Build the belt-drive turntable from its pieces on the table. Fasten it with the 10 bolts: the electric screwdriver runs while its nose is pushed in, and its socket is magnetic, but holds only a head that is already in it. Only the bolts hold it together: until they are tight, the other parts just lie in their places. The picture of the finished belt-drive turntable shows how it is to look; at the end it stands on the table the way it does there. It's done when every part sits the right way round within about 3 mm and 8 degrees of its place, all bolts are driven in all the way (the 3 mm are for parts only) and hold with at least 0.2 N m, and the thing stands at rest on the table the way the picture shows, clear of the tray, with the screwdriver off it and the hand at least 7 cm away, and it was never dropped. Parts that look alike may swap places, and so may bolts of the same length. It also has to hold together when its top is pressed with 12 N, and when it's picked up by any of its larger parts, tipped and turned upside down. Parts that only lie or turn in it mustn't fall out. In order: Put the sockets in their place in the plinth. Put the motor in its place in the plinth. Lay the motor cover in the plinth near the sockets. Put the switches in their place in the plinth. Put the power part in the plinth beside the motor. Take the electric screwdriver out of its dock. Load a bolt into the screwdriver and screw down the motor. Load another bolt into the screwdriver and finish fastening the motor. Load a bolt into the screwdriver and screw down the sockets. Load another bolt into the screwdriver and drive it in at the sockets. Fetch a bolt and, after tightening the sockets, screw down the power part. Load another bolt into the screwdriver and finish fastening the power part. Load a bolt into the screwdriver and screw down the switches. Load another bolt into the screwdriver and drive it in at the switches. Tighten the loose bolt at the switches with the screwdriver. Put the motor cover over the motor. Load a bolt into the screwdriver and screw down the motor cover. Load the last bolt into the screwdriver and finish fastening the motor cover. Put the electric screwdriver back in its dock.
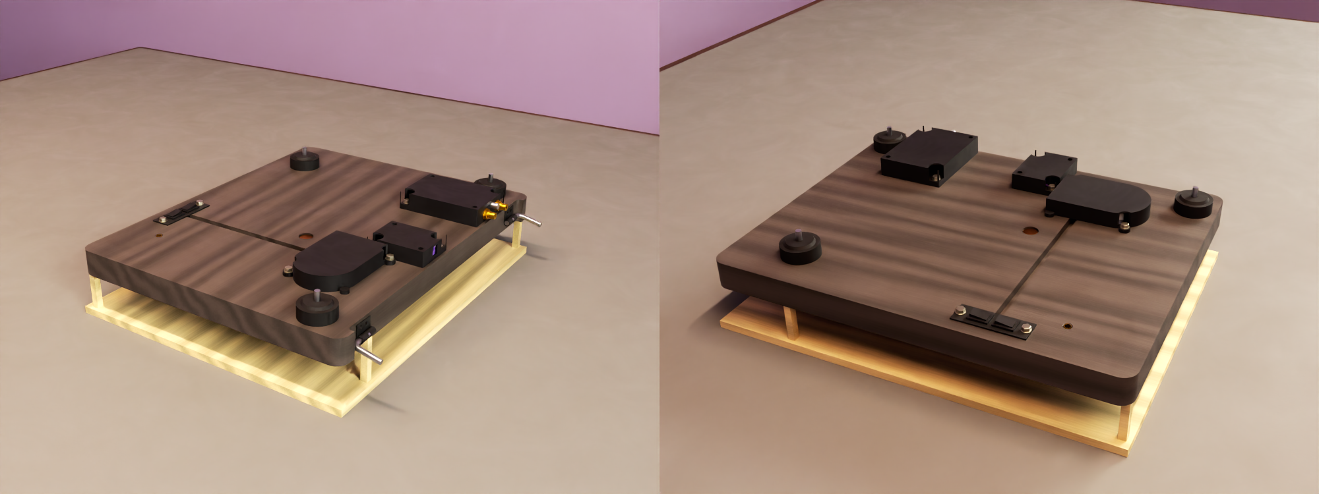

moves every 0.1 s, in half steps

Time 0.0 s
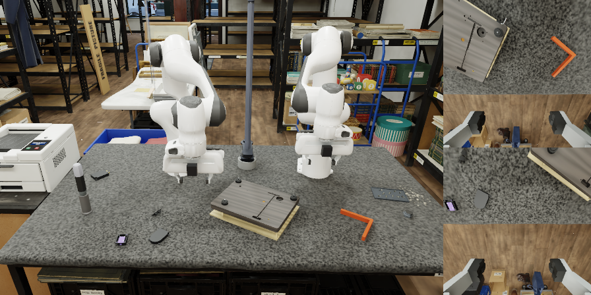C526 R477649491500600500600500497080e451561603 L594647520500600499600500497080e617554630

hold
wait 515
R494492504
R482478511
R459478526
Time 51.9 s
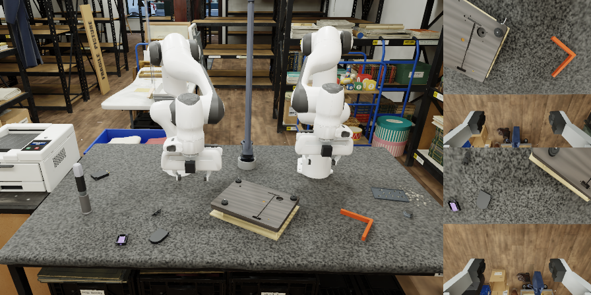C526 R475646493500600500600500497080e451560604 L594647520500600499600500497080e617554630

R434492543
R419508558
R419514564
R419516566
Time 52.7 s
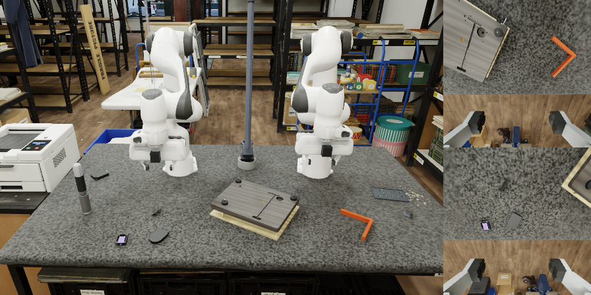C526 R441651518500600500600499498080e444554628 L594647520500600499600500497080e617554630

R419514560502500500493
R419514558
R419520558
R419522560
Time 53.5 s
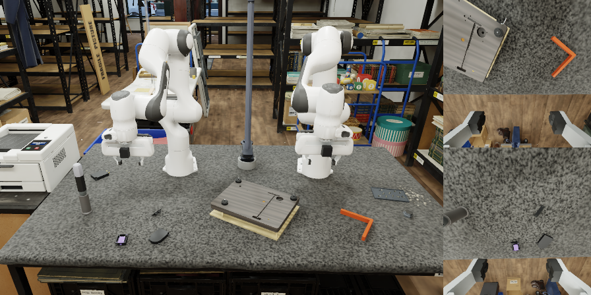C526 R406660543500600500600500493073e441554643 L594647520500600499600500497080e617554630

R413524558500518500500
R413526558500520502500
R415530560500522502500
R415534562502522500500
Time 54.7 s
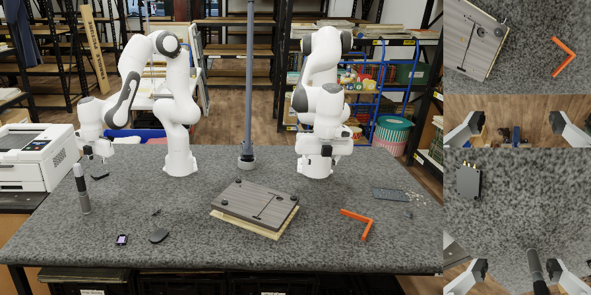C526 R357679585500600499587499451073e433555637 L594647520500600499600500497080e617554630

R442528587502522500500
R446530591500522500500
R450532592500520502500
R454538588500520502500
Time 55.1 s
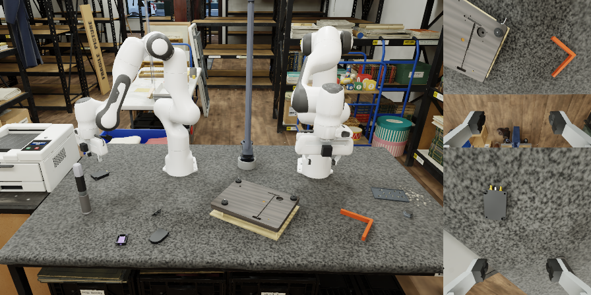C526 R346685604500600499579499438073e428556633 L594647520500600499600500497080e617554630

R456546582502520502500
R465560564502516502500
R476574537
R489574517
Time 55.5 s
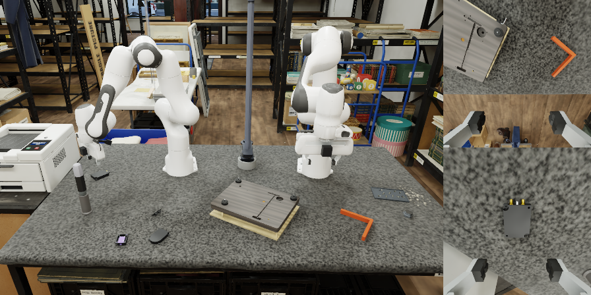C526 R339698616500600500573500431073e417560619 L594647520500600499600500497080e617554630

R498560504502502500500
R500534498
R502516498
hold
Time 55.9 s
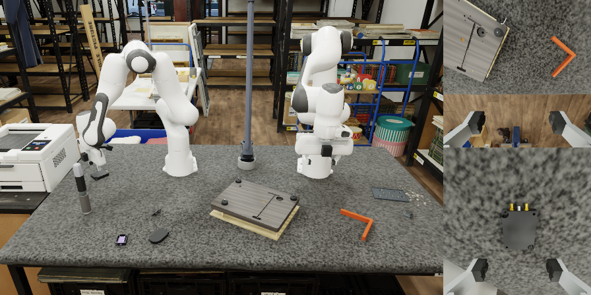C526 R339704616500600500572500431073e410565613 L594647520500600499600500497080e617554630

hold
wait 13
R500500500
R500510498
R500526496
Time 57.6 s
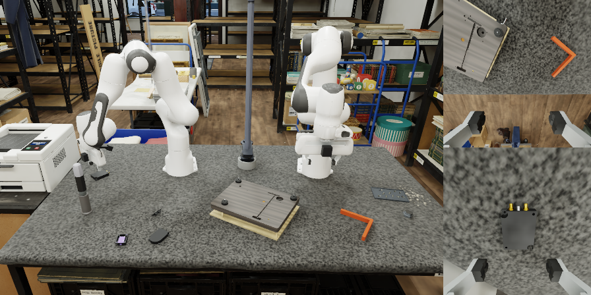C526 R339705616500600500572500431073e410565612 L594647520500600499600500497080e617554630

R500540496
R500542496
R502536498
R502528498
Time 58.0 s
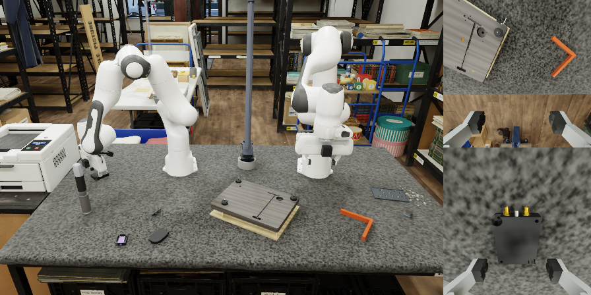C526 R339713615500600500572500431073e404570609 L594647520500600499600500497080e617554630

R500522500
R500520500
R500516502
R500514502
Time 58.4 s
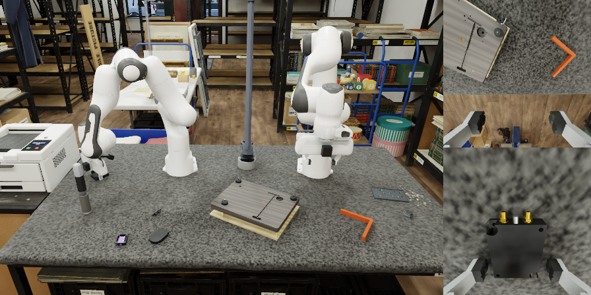C526 R340717615500600500572500431073e400573608 L594647520500600499600500497080e617554630

R500508500
hold
hold
R500500500500500500460
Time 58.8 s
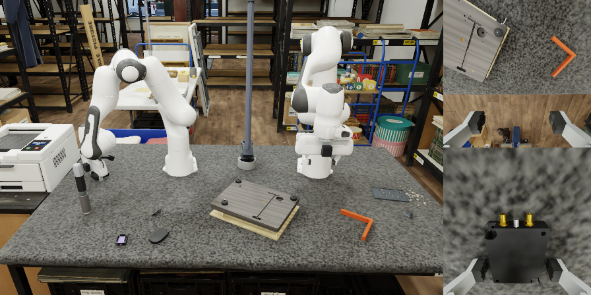C526 R340718615500600500572500431073e399574607 L594647520500600499600500497080e617554630

R500500500500500500460
R500500500500500500460
R500500500500500500460
R500500500500500500490
R500500500500500500490
R500500500500500500490
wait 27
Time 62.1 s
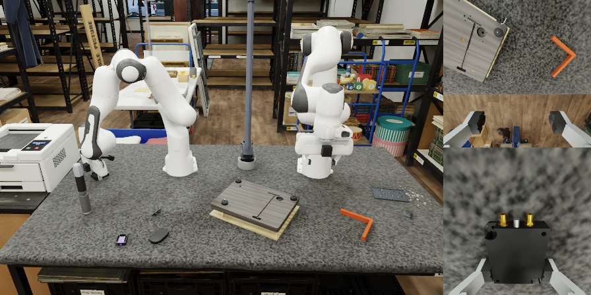C526 R340718615500600500572500431054e399574607 L594647520500600499600500497080e617554630

R500488500 L508492502
R500468500 L520482503
R498440498 L548488506500498500500
R500416496 L576510508500496500500
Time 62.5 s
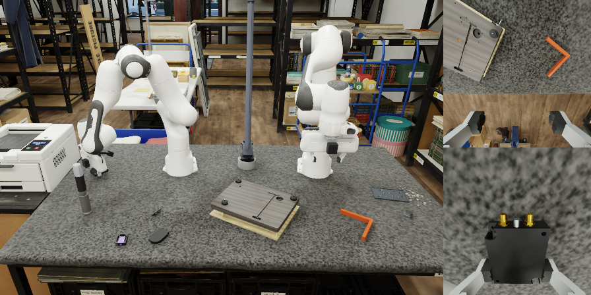C526 R339710615500600500572500431054e404569609 L601645521500600499600500498080e617554632

R509402484 L597530511500494500500
R528406467500498500500 L599540515500494500468
R541426444 L599542517500494500500
R547446428500498498500 L597542515500494500500
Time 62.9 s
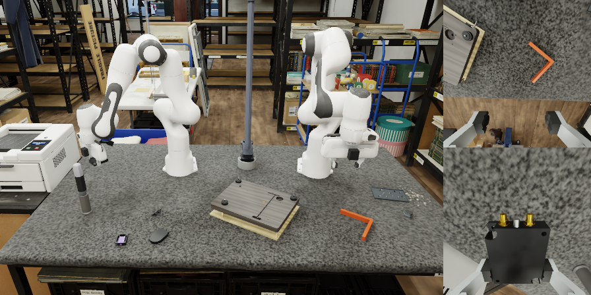C526 R345692606499600500573501431054e421558622 L621653524499600499600501502063e619554634

R550464418500496498500 L595542514500492498500
R552478417 L595542512500492498500
R554488415500496498500 L595540514500492500500
R556492411498496498500 L597540515500492500500
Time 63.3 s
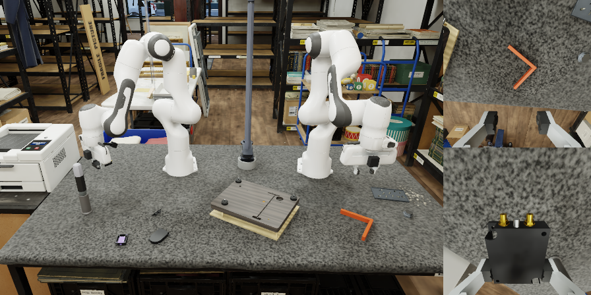C526 R356688589500600501574501433054e428556629 L641661527499600499600501508048e621554630

R558496411498496500500 L595538516500492498500
R562500415500496500500 L595542516500492498500
R570502417500496498500 L595544516500492498500
R578504418498496498500 L593546514500492500500
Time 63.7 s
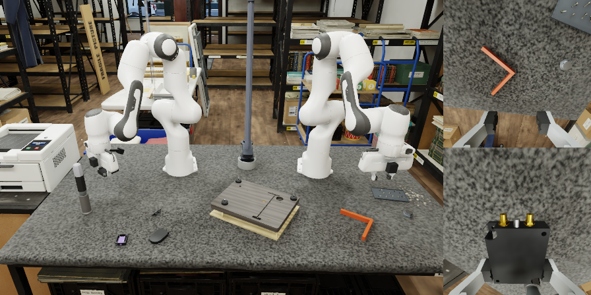C526 R370688571500600501575500434054e430556627 L661670530500600500599500513048e626554624

R583504424498496500500 L593546512500494500500
R585502432500496500500 L595548514500492498500
R589500442500496498500 L593548516500492498500
R594500448498496498500 L589550516498492498500
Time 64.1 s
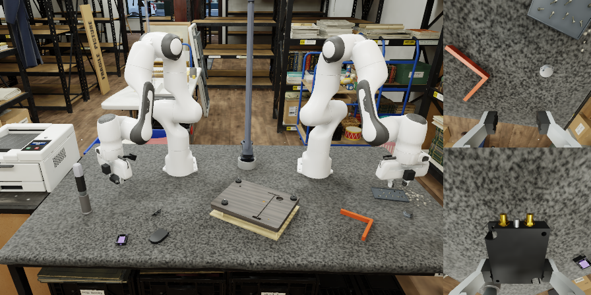C526 R388688558500600501577501436054e433555625 L681680533500600500598500518048e634556614

R598498453498496498500 L587552516498492498500
R600496455500496498500 L587554516500494500500
R602494461500496498500 L575562514500494500500
R601496467500496498500 L554572507
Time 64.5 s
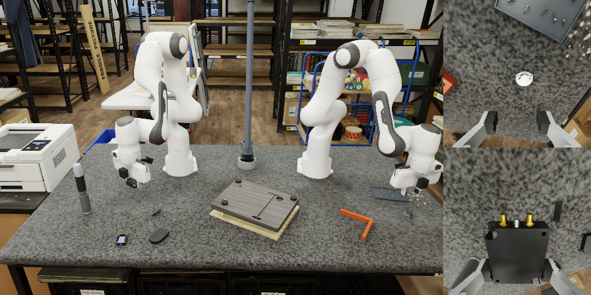C526 R409688549500600501578501438054e437555625 L697692537499600500598501522048e643560603

R601498471500496498500 L532568500
R603500473500496498500 L516556497
R605502475 L504532496
R605504475500496500500 L498514498
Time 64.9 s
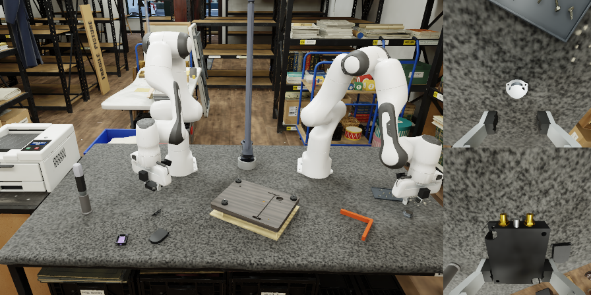C526 R431688544500600501579501439054e441555624 L701702536500600500597500522048e649566595

R605504477500496498500
R607504483500496498500
R608502487500496498500
R608502491500496498500
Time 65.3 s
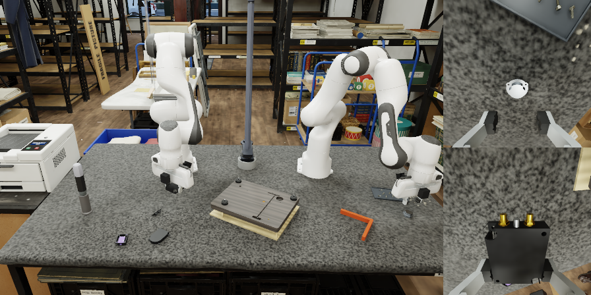C526 R453688540500600501581501441054e445555621 L700702536500600500597500522048e649566594

R604500499500496498500
R603500509500496500500
R603498519500496500500
R603500529500496498500
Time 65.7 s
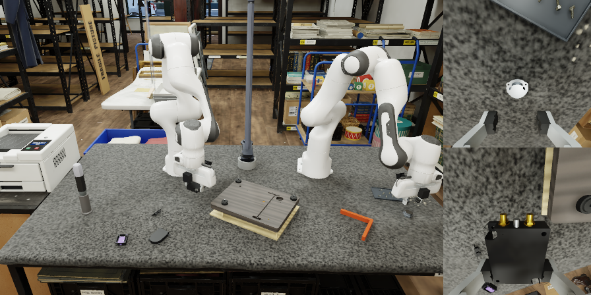C526 R475688543499600501582501443054e450555620 L700702536500600500597500522048e649566594

R604500535500496498500
R602500539500496498500
R600500545500496498500
R600502549500496498500
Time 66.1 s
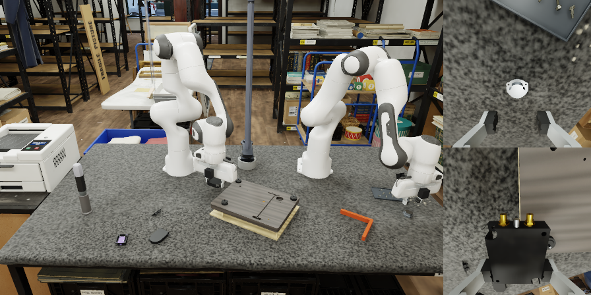C526 R496688552500600500583500445054e454555622 L700702536500600499597500522048e649566594

R599506553500496500500
R593508554502496500500
R589510552502496498500
R589510552
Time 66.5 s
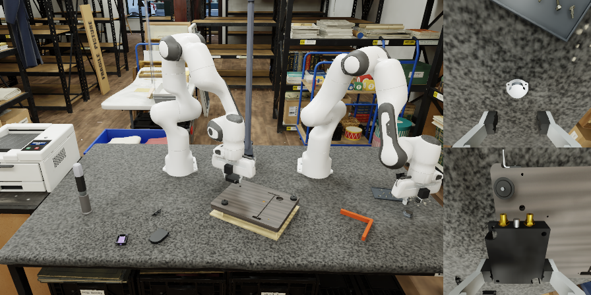C526 R515690563500600501585501447054e458556621 L700702536500600500597500522048e649566594

R578516546500498498500
R560526535
R535534520
R516534507
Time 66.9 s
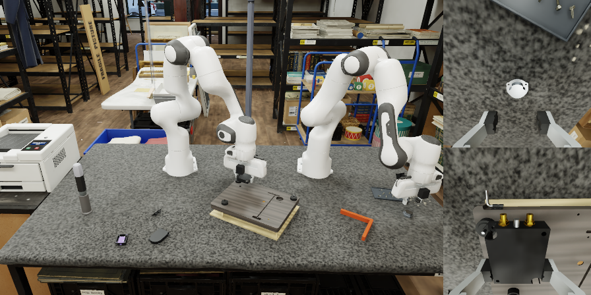C526 R526695570500600500585500447054e464559615 L700702536500600500597500522048e649566594

R504526500
hold
hold
hold
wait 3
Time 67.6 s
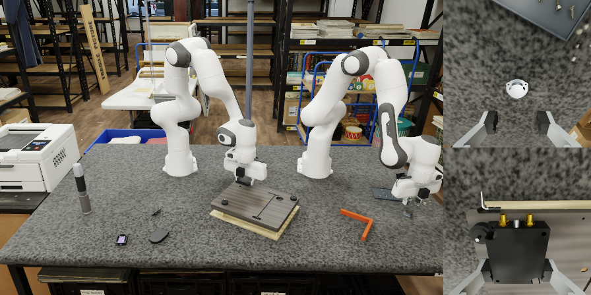C526 R527698570500600500585500447054e466560612 L700702536500600499597500522048e649566594

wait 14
R500504500
R500512498
R500518498
R500518498500500502500
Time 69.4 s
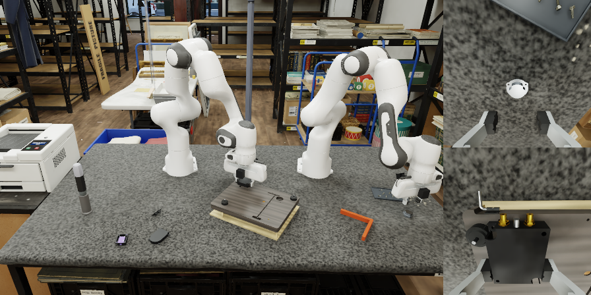C526 R527700569500600501585500447054e467561610 L700702536500600500597500522048e649566594

R500514498
R500512498
R500508500
R500508502
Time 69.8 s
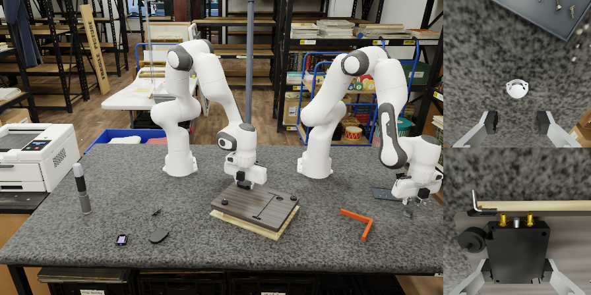C526 R527702569499600501585501447054e468562608 L700702536500600500597500522048e649566594

R500508500
R498508500
R500504498
R500502500
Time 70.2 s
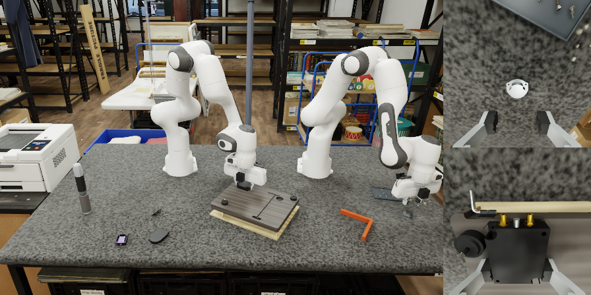C526 R527704569500600501585501447054e469563606 L700702536500600499597500522048e649566594

hold
hold
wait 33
L500504498
L500520498
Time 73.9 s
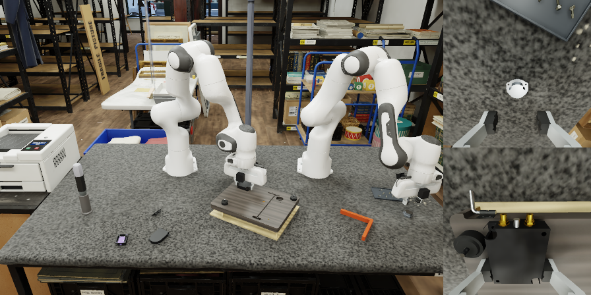C526 R527704569500600501585501447054e469563606 L700702536500600499597500522048e649566594

L498540500
L498546502
L500540500
L502532500
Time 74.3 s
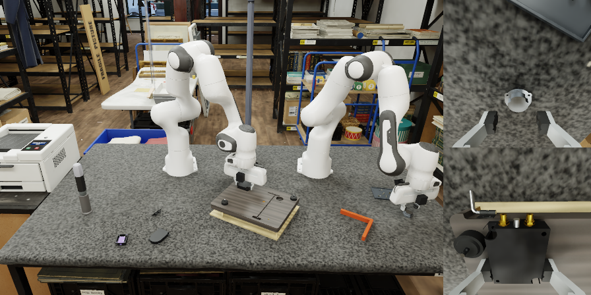C526 R527704569500600501585501447054e469563606 L700711536500600500597500522048e653571589

L500526500
L500520500
L500516500
L500510500
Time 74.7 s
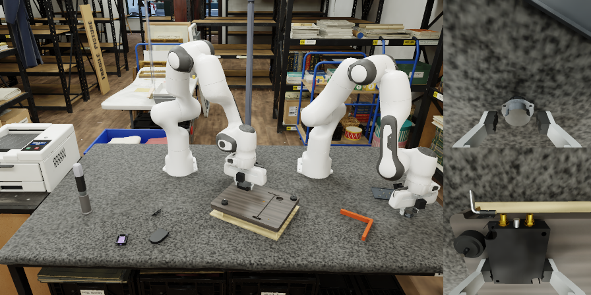C526 R527704569500600501585501447054e469563606 L700715536500600500597500522048e655573586

hold
hold
L498500500500500500460
L500500500500500500460
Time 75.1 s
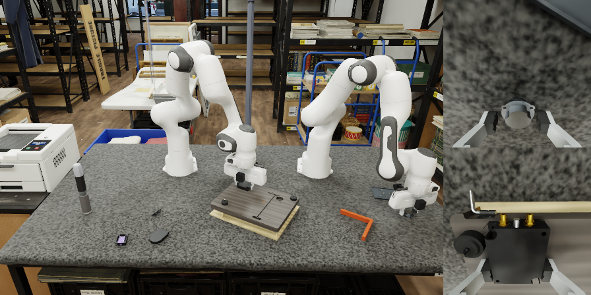C526 R527704569500600501585501447054e469563606 L700716536500600500597500522046e655574586

L500500500500500500460
L500500500500500500462
hold
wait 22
R500500500500500500514
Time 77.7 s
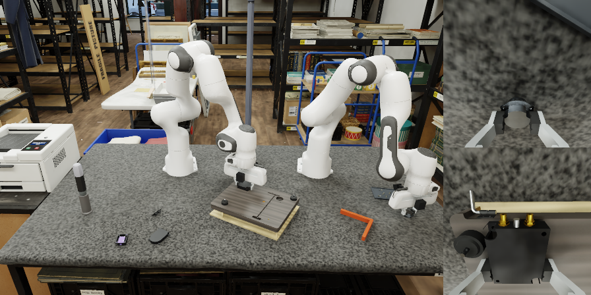C526 R527704569500600501585501447054e469563606 L700716536500600499597500522029e655574586

R500500500500500500510
hold
hold
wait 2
R500498498 L500498500
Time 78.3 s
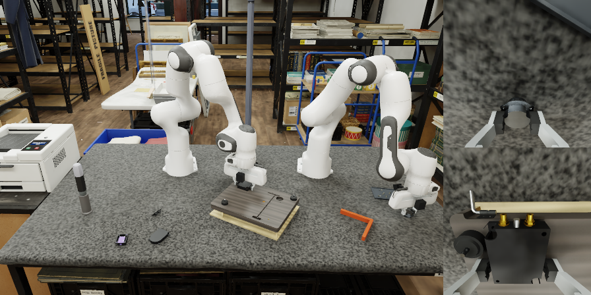C526 R527704569500600501585501447064e469563606 L700716536500600499597500522029e655574586

R500480498 L500484502
R498456496 L502464502
R479440485 L502434498
R455438470 L498416496
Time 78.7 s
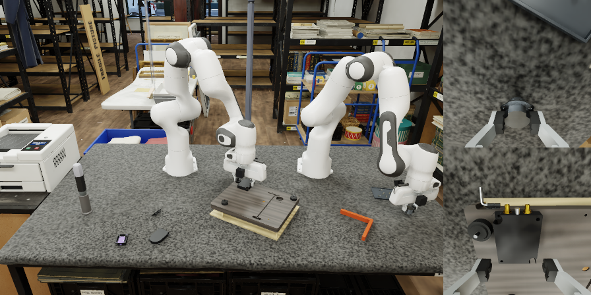C526 R525697568500600500585500447064e465559613 L700709536500600499597500522029e652569590

R434452453500500500500 L478406495
R421470442500498500504 L452414496
R417486436 L426432494502500500500
R419494436 L412454492
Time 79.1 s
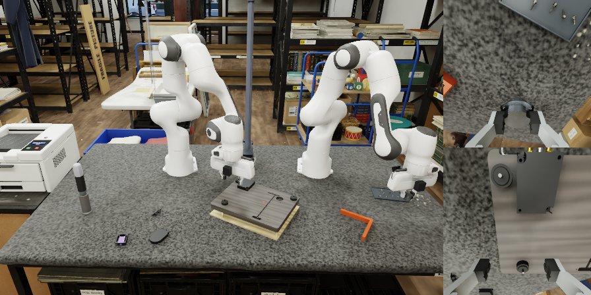C526 R510689557501600500586500448068e458556619 L691691535500600499597500523029e642560603

R419498436 L403476489
R417498434 L401492487
R417498432 L399500487
R417496432498500500500 L399502487
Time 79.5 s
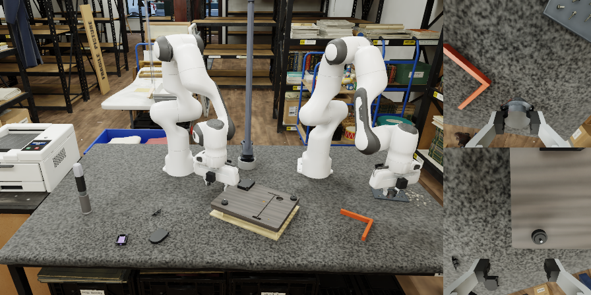C526 R493689543500600501586500448068e455557616 L671689533500600500597500523029e635557608

R415496434 L399500491
R411498436 L398498495
R411498434 L398496495500504500500
R413498432 L396494495500508500500
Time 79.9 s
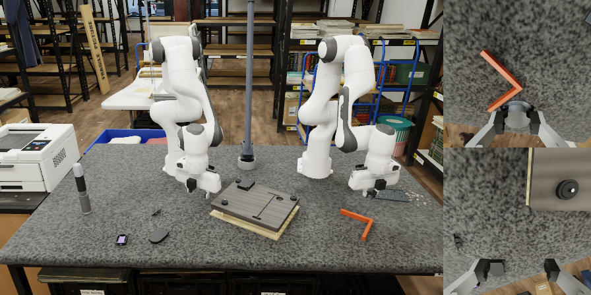C526 R475688529501600500586499449068e451558610 L649688531500600500597500522029e629556611

R415498430 L398496495500516502500
R417498432 L400498497500524502500
R417502434 L402500499500528502500
R417508436 L400500501500530500500
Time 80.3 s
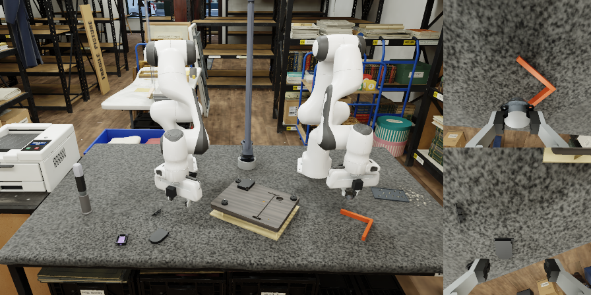C526 R457688514501600500586500449068e448561602 L628688530500600500600500507029e625556612

R417520438 L398500505500530500500
R419530438 L398500509500528502500
R436548451 L396500513500528502500
R456562468 L397500517500528502500
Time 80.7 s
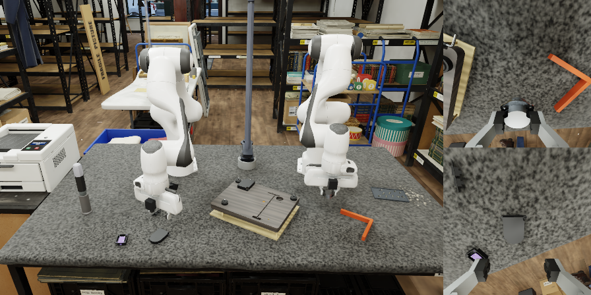C526 R441694502501600501586500449068e444567590 L606688532500600500599500487029e621556613

R477562487 L399500521500530500500
R490548496 L405500525500528502500
R502526500 L407502530500528502500
L408504536500528502500
